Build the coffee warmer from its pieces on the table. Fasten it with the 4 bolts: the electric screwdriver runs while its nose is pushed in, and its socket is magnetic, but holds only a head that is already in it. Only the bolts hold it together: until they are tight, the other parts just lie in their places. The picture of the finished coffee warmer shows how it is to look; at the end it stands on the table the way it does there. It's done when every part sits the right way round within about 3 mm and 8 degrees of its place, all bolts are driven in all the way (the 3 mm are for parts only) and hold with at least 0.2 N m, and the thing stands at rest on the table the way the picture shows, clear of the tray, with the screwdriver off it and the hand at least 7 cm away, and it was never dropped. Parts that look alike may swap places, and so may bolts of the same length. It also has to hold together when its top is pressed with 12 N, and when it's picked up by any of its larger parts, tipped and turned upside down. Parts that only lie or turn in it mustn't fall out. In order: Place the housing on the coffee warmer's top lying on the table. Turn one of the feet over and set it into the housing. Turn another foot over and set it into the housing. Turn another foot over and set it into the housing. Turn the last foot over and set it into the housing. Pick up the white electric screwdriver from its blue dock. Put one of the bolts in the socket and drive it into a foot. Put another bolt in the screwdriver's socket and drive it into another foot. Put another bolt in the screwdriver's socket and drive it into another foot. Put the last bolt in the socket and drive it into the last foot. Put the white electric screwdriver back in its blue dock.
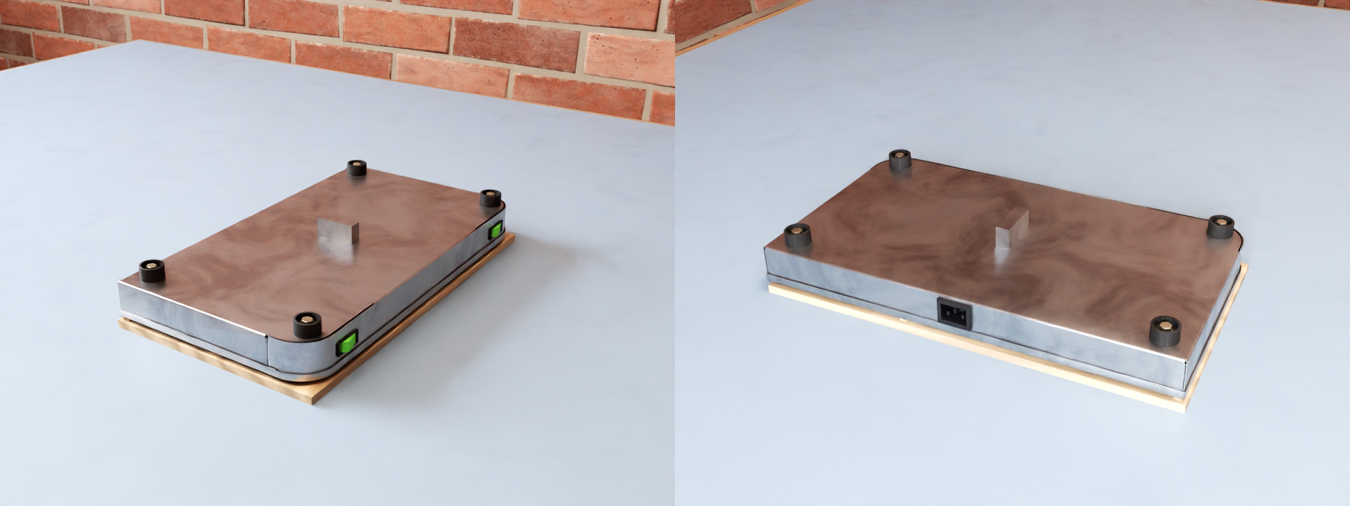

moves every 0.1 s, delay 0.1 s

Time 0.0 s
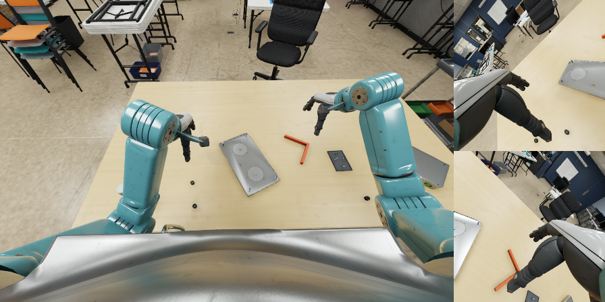C558 R575607348500600500497500600096t515488623i521606624m504606625e598594266 L470602320500600500503500400096t515512623i521394624m504394625e440608260 E499558

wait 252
B500498500
B500495500
B500490500
B500484500
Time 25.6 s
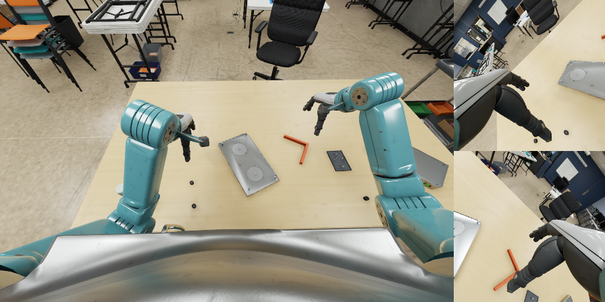C558 R575607348500600500497500600096t515488623i521606624m504606625e598594266 L470602320500600500503500400096t515512623i521394624m504394625e440608260 E499558

B500479500
B500475500
B500470501
B500466501
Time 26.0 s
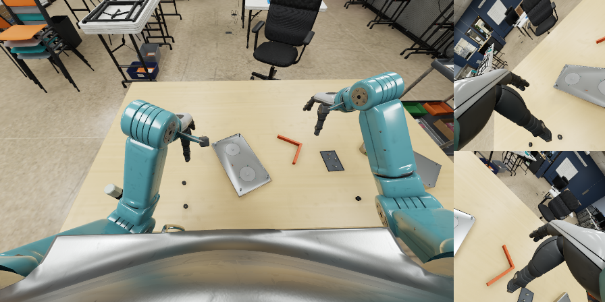C557 R576602351500600500497500600096t515488623i521606624m504606625e598589269 L471597323500600500503500400096t515512623i521394624m504394625e440603262 E499558

B500461500
B500457500
B500453501
B500450501
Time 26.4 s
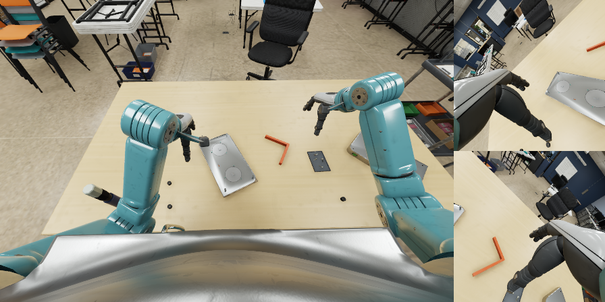C557 R577605351500600500497500600096t515488623i521606624m504606625e599592268 L472600322500600500504500400096t515512623i521394624m504394625e440606261 E499558

B500447500
B500443500
B500440501
B500437501
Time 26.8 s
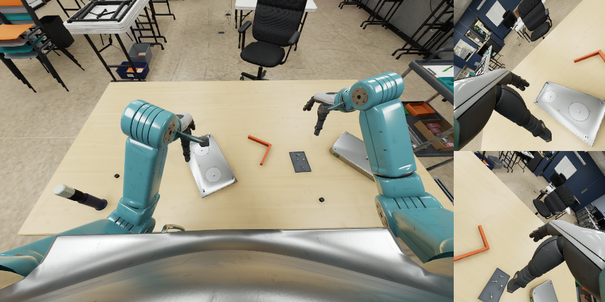C558 R579604347500600500498500600096t515488623i521606624m504606625e599592264 L474599319500600500502500400096t515512623i521394624m504394625e441605259 E499558

B500435501
B500433501
B500431501
B500429500
